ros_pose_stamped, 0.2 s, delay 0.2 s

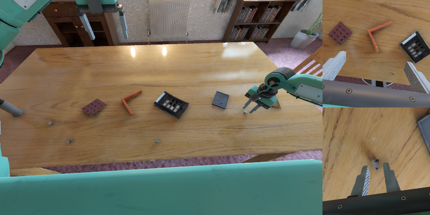R 479 -489 37, 0 0 -100, 80 60 0, 26. L 613 160 363, 0 0 -100, 0 -100 0, 110. Base. Head -3 54. Camera 127 -5 573, 58 -3 -81, -5 -100 0
right_pose: {position: {x: 0.4791, y: -0.4894, z: 0.0367}, orientation: {x: -0.450, y: -0.893, z: -0.002, w: 0.001}}
right_gripper: {position: 0.0263}
left_pose: {position: {x: 0.6132, y: 0.1602, z: 0.3634}, orientation: {x: -1.000, y: 0.000, z: 0.000, w: 0.000}}
left_gripper: {position: 0.1100}
base: {forward: 0.0000, left: 0.0000, turn_left: 0.000}
head: {pan: -0.054, tilt: 0.944}

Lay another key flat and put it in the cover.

right_pose: {position: {x: 0.4791, y: -0.4889, z: 0.0342}, orientation: {x: -0.449, y: -0.893, z: -0.001, w: -0.001}}
left_pose: {position: {x: 0.6133, y: 0.1602, z: 0.3632}, orientation: {x: -1.000, y: 0.000, z: 0.000, w: 0.000}}
